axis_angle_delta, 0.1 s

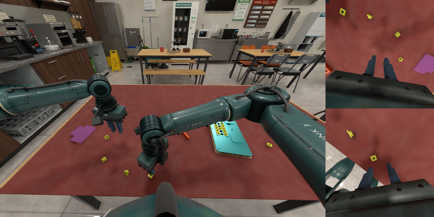R 310 34 78, 1 -1 -100, 85 -53 1, 40. L 430 209 142, 0 -1 -100, 15 99 -1, 23. Base. Camera 115 2 507, 79 2 -61, 2 -100 0

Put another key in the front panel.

right position: -0.6 1.8 -1.3; rotation: 0.12 0.02 0.99 4.4
left position: -1.9 2.6 -0.6; rotation: 0.95 0.30 0.00 0.4
base: 0.0 0.0 0.0
